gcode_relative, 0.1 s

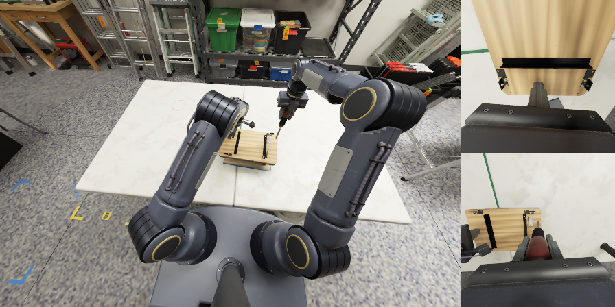R 584 -196 280, 1 0 -100, -1 -100 0, 34. L 567 63 119, 4 20 -98, -98 18 0, 0. Base. Camera 43 6 798, 52 5 -85, 10 -100 0

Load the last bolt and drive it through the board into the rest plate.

T1 G91 G1 X0.0 Y0.0 Z0.0 A0.0 B0.0 C0.0 S0.3
